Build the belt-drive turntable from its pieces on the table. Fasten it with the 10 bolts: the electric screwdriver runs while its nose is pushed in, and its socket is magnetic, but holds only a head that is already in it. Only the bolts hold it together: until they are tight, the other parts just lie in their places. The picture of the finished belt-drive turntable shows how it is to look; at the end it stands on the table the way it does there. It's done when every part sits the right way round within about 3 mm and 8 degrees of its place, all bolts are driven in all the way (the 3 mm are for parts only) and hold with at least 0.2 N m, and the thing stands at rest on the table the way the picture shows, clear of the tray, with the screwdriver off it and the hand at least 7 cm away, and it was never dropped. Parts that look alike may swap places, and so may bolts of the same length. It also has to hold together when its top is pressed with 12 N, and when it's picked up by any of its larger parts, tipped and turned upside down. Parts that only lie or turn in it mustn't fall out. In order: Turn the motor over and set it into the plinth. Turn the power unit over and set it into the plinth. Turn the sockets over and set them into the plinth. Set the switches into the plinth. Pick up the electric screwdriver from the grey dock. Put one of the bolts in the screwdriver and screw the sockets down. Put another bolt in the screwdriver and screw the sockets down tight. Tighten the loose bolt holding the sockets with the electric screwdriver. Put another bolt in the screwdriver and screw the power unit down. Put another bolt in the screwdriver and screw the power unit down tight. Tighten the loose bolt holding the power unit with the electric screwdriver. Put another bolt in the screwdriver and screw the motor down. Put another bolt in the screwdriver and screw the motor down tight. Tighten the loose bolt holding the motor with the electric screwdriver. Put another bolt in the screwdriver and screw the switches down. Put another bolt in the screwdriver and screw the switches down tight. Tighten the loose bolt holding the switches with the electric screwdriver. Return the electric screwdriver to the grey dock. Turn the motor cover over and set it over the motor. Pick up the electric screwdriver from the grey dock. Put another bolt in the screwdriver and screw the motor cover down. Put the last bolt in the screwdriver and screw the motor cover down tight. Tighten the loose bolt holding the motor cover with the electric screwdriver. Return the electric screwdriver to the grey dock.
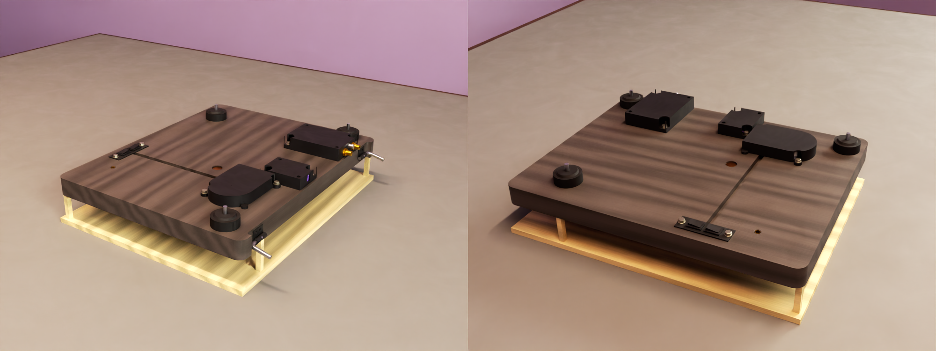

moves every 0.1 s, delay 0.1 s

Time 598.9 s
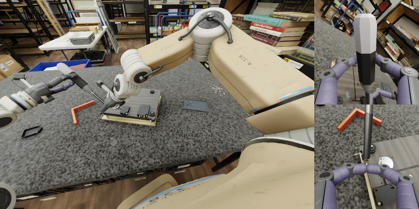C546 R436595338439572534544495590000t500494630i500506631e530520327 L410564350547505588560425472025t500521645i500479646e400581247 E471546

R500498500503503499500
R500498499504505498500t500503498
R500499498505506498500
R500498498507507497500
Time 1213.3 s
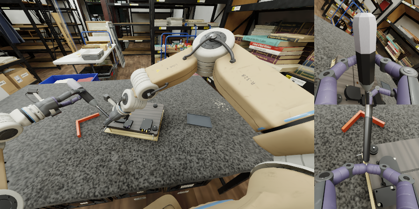C539 R439598340437571531542499591000t500493630i500506630e534520325 L414568352550506586559425471025t500520645i500478646e406583253 E472539

R500498499495495502500
R500498499495495502500
R501498500495495503500
R501498500495495503500
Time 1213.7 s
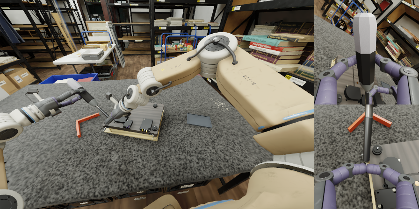C539 R439598339433571521535507593000t500493630i500506630e538522327 L414568352550506586559425471025t500520645i500478646e406583253 E472539

R501498500496495502500
R500498500497496502500
R500498499497497502500
hold
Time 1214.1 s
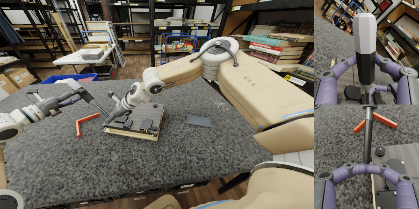C539 R439597339429569512529513595000t500493630i500506630e542525329 L414568352550507586559425471025t500520645i500478646e406583253 E472539

hold
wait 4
R501498499500499500500
R501498500498498500500
R501499500497497501500
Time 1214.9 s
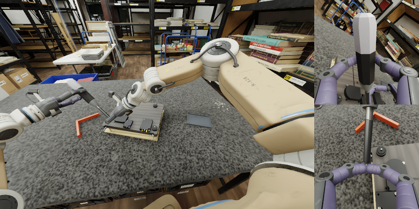C539 R439597339429569510527514595000t500493630i500506630e542525329 L414568352550507586559425471025t500520645i500478646e406583253 E472539

R501499499496496502500
R501499499495495502500
R501499499495495503500
R501499500495495503500
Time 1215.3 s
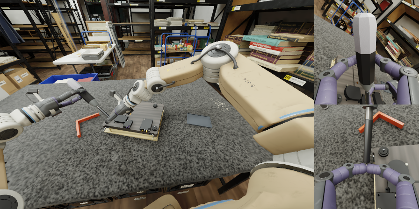C539 R439597339427568502521521595000t500493630i500506630e544527330 L414568352550507586559425471025t500520645i500478646e406583253 E472539

R501499499495495502500
R501499499496495502500
R501498499496495502500
R501498499495495502500
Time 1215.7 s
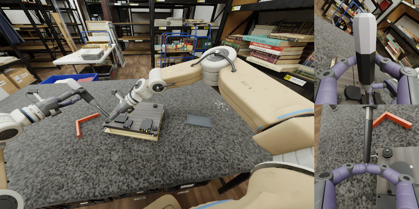C539 R439597339425565491513528595000t500493630i500506630e545531331 L414568352550507586559425471025t500520645i500478646e406583253 E472539

R501499499495495503500
R501499500495495503500
R501499500495495502500 Li500544473
R501499499495495502500
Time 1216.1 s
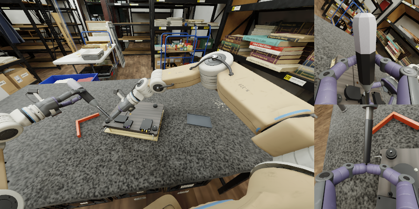C539 R439597339423561481505535593000t500493630i500506630e545534331 L414568352550507586559425471025t500520645i500478646e406583253 E472539

R501499499495496502500
R501499499496495502500
R501498499496495503500
R501499499495495503500
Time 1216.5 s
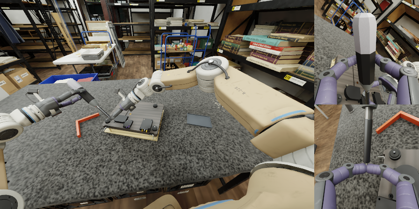C539 R439597338424558471497542591000t500493630i500506630e543538331 L414568352550507586559425471025t500520645i500478646e406583253 E472539

R501499499495495502500
R500499499495495502500
R500499499496496502500
R501499499496496502500
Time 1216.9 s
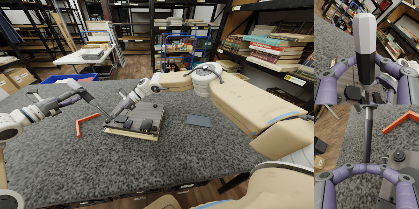C539 R439596338424552461488548587000t500493630i500506630e540542331 L414568352550507586559425471025t500520645i500478646e406583253 E472539

R502498498497497502500
R502498498498498501500
hold
hold
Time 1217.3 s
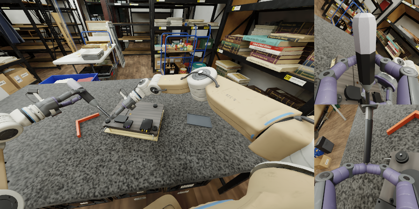C539 R440596338425548455483552584000t500493630i500506630e537545330 L414568352550507586559425471025t500520645i500478646e407583253 E472539

R501499498
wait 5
R501499498t500505496i500493496
Rt500501499i500498499
Rt500498500i500501500
R501498499t500496500i500504500
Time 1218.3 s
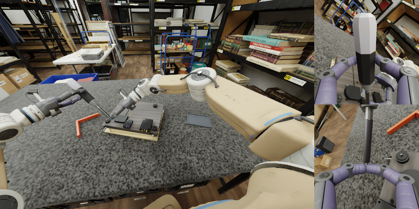C539 R440596338425549455483552584000t500493630i500506630e537546330 L414568352550507586559425471025t500520645i500478646e407583253 E472539

Rt500496500
R500498498t500498500i500504500
hold
hold
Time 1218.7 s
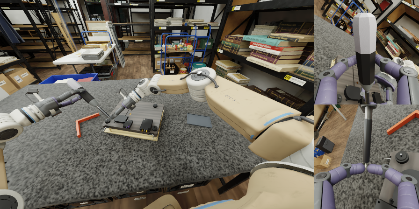C539 R439596338425549455483552584004t500489630i500509630e537546330 L414568352550507586559425471025t500520645i500478646e406583253 E472539

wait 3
R502499498
hold
R502500498
R503500498
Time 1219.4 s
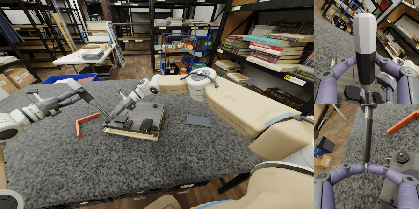C539 R440596338425548455483552584005t500489630i500511630e537546330 L414568352550507586559425471025t500520645i500478646e406583253 E472539

R504501497
R504501497
R505502496
R505502495
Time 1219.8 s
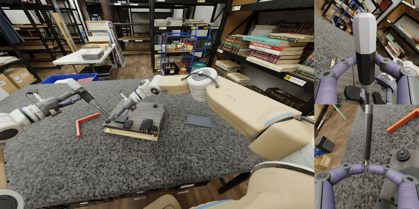C539 R440598338425548455483552584005t500489630i500511630e538546330 L414568352550507586559425471025t500520645i500478646e406583253 E472539

R504503495
R503502496
R503500497
R502499498
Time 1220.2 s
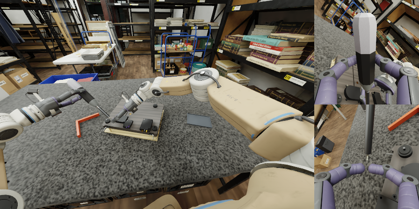C539 R442599336425548455483552584005t500489630i500511630e540546331 L414568352550507586559425471025t500520645i500478646e406583253 E472539

hold
hold
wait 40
R502497499t500492500i500508500 L502497499500500501500
R507494503t500481500i500519500 L504496499501499503500
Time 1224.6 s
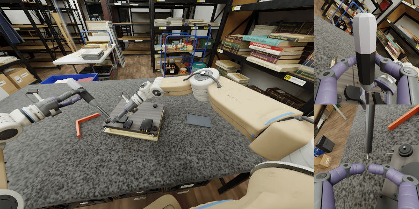C539 R442599336425548455483552584005t500489630i500511630e540546331 L414568352550507586559425471025t500520645i500478646e406583253 E472539

R514491507i500518500 L507495498502499506500
R522487511500503500500 L511495499502498509500
R529487513499509498500 L513494499502497511500
R534493508498519494500 L514495499503497513500
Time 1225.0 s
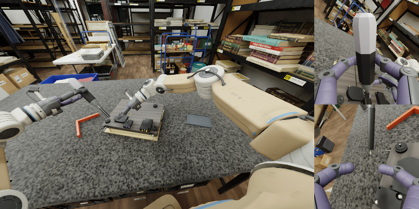C539 R447596340424549456485552584041t500471630i500528630e546544332 L417567352548509587566431471025t500520645i500478646e409584253 E472539

R536498501498527491500 L515495499504498513500
R541501498497534489500 L518494498504498514500
R546503497495540487500 L522493497505498516500e510508497
R547503496493543487500 L528493495507500517500
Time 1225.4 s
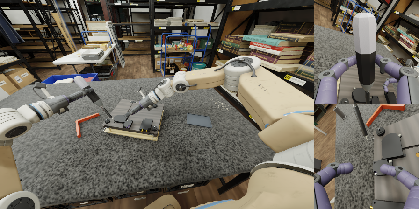C539 R463596343419557486525555580044t500470630i500530630e571536332 L423566352542514590580448471025t500520645i500478646e414587252 E472539

R546503496491544488500 L531495494508501517500
R545504497489544489500 L533495493508502516500
R545504498488545491500e494476497 L536494491509504515500
R544504499487545493500 L538495490509506514500i500544472e506508493
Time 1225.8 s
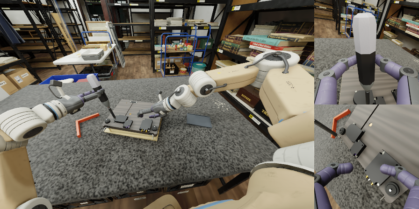C539 R483598344435571526575555537044t500470630i500530630e585531327 L435565350539514591590473466025t500520645i500479646e420592251 E472539

R544503499486544495500 L538497489508507512500e499508492
R545503500486545498500 L529503490506506509500
R546504501486546500500 L515509494503503504500
R544503501486546502500 L504510497501501501500i500544473
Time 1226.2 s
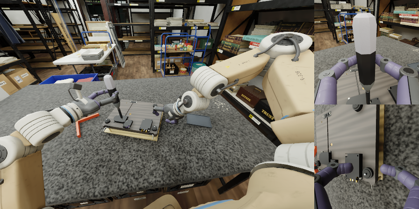C539 R505601346463581545580553471044t500470630i500530630e580520326 L451565347544511589590495456025t500521645i500479646e423596247 E472539

R541501502486546503500e492484496 L500508498
R529496503488545503500 L499503498
R516490505488548502500
R503485506489549501500e461476495
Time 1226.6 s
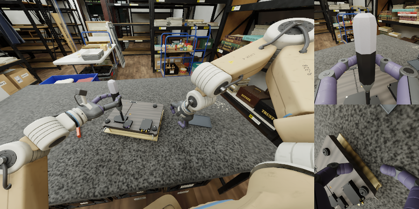C539 R523602347488589544537545419044t500470630i500530630e576514325 L452569346545511589589496455025t500521645i500479646e424599245 E472539

R495480508490549500500e456474492
R490477508490548501500e459479491
R489477508491548503500e465486492
R491478508492547505500e470491493
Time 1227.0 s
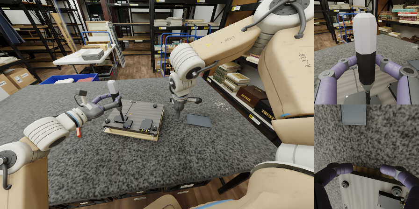C539 R525595351513595528469531410044t500470630i500530630e561504322 L452569346545511589589496455025t500521645i500479646e424599245 E472539

R491478509493548506500e475495494
R491478509495547507500e479498496
R491478509497547508500e485499497
R492478508498547509500e491499498
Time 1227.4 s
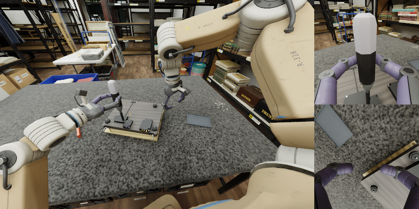C539 R522586353516599506414517452044t500470630i500530630e551500319 L452569346545511589589496455025t500521645i500479646e424599245 E472539

R493478508500548510500
R494481507501543508500e501498499
R495483506501539508500
R495486504501531506500
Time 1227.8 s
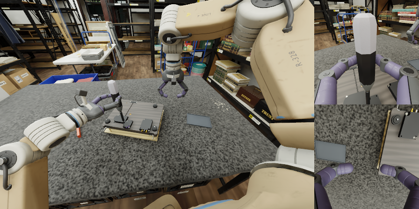C539 R518578356503600497402503521044t500470630i500530630e550499318 L452570346545511589589496455025t500521645i500479646e424599245 E472539

R497490501501521504500e501500499
R498493500501512502500
R499497498501504501500
hold
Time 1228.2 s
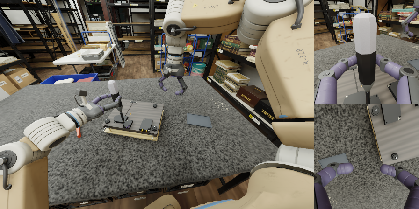C539 R516573358496600499415497552044t500470630i500530630e553498317 L452569346545511589589496455025t500521645i500479646e424599245 E472539

hold
hold
hold
hold
hold
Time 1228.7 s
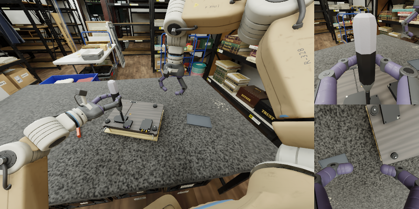C539 R515573358495600500416496553044t500470630i500530630e554498318 L452569346545511589589496455025t500521645i500479646e424599245 E472539

hold
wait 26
L499499498
L498502498
L497504499
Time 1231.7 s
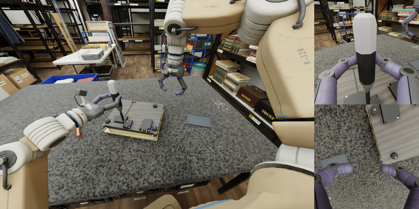C539 R515573358495600500416496553044t500470630i500530630e554498318 L452569346545511589589496455025t500521645i500479646e424599245 E472539

L497505499
L498504499
hold
L500499498
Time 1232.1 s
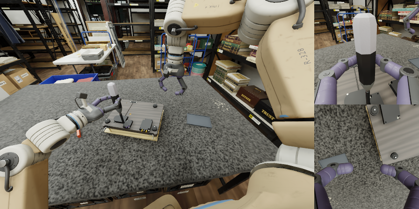C539 R515573358495600500416496553044t500470630i500530630e554498318 L451572346545511589589496455025t500521645i500479646e424600243 E472539

hold
hold
hold
hold
hold
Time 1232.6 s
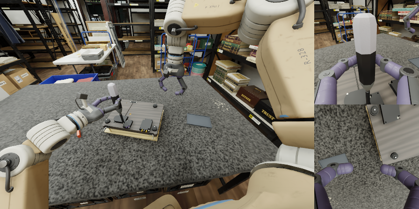C539 R515573358495600500416496553044t500470630i500530630e554498318 L451573346545511589589496455025t500521645i500479646e424600243 E472539

hold
Li500543474
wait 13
L500498498
hold
L500499498
hold
L500499499
L500499499
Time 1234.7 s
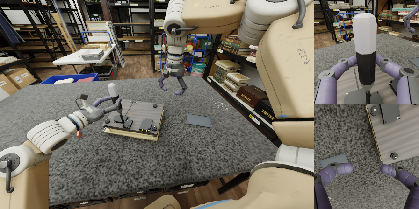C539 R515573358495600500416496553044t500470630i500530630e554498318 L451573346545511589589496455025t500521645i500479646e424600243 E472539

L500499498
L499499498
L499499498
L500499499
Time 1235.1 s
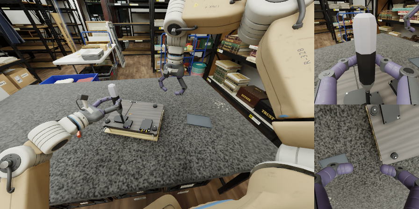C539 R515573358495600500416496553044t500470630i500530630e554498318 L451573346545511589589496455025t500521645i500479646e424600243 E472539

L500499499
hold
L500499498
L500499498
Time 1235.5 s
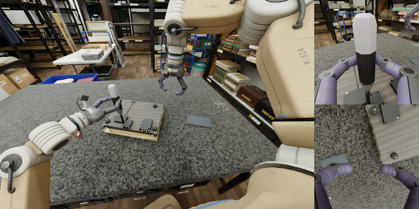C539 R515573358495600500416496553044t500470630i500530630e554498318 L451574346545511589589496455025t500521645i500479646e425601242 E472539

L500499498
L500499498
L499500499
hold
